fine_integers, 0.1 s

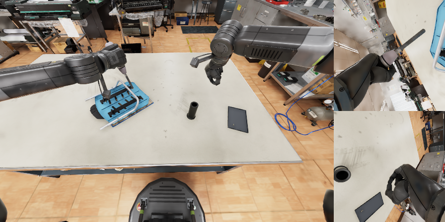R 570 -220 922, -22 -42 -88, 93 16 -32, 0, tips 18 40 106, 19 53 108, 6 45 65, -10 42 58, -22 41 52. L 645 248 1006, 81 48 -33, -51 86 0, 0, tips 36 -63 103, 20 -36 70, 6 -34 70, -9 -31 65, -22 -29 64. Base. Camera 148 2 1268, 60 1 -80, 1 -100 0
56987,-22048,92212,18353,23272,-7404,0,1752,4020,10638,1892,5285,10813,626,4467,6476,-1015,4247,5750,-2157,4144,5207,64504,24771,100568,-5119,18518,3625,0,3563,-6336,10257,1969,-3580,7006,558,-3431,6971,-876,-3064,6525,-2152,-2937,6357,0,0,0

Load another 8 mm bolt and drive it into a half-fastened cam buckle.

57586,-19925,92282,14516,25363,-6453,0,1791,4397,10464,2016,4913,10591,622,4476,6480,-1026,4272,5744,-2121,4143,5197,63891,21559,100491,-4644,18898,2582,0,3416,-6492,10160,2161,-4580,5506,517,-4635,5878,-1088,-4358,5416,-2218,-4043,4756,5,-1,-1
